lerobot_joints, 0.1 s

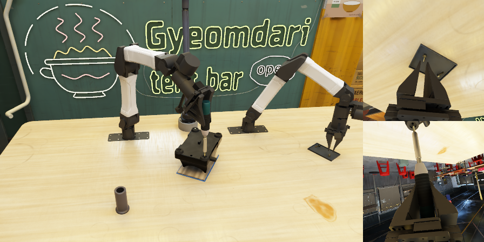R joints 41 4 85 35 90 0, 408 2 262, 63 55 -55, -65 76 0, 31. L joints -55 26 92 60 90 83, 319 590 39, 3 4 -100, -67 -74 -5, 14. Camera 1266 -185 761, -86 10 -49, 12 99 1
{"right_j1.pos": 41.0, "right_j2.pos": 4.0, "right_j3.pos": 84.7, "right_j4.pos": 35.0, "right_j5.pos": 90.0, "right_j6.pos": 0.1, "right_grip.pos": 42, "left_j1.pos": -54.8, "left_j2.pos": 25.5, "left_j3.pos": 92.0, "left_j4.pos": 59.5, "left_j5.pos": 89.7, "left_j6.pos": 83.0, "left_grip.pos": 19}

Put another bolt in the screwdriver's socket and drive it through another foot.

{"right_j1.pos": 40.9, "right_j2.pos": 4.1, "right_j3.pos": 85.0, "right_j4.pos": 35.0, "right_j5.pos": 90.0, "right_j6.pos": 0.1, "right_grip.pos": 28, "left_j1.pos": -54.8, "left_j2.pos": 25.5, "left_j3.pos": 92.0, "left_j4.pos": 59.5, "left_j5.pos": 89.7, "left_j6.pos": 83.0, "left_grip.pos": 19}
